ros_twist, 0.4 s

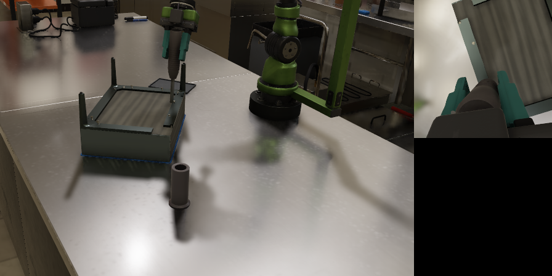R 377 -9 227, 32 30 -90, 70 -71 1, 37. Camera 977 1098 604, -49 -75 -44, -85 52 5

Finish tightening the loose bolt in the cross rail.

twist: {linear: {x: -0.002, y: 0.002, z: 0.041}, angular: {x: 0.00, y: 0.00, z: 0.00}}
gripper: {position: 0.026}
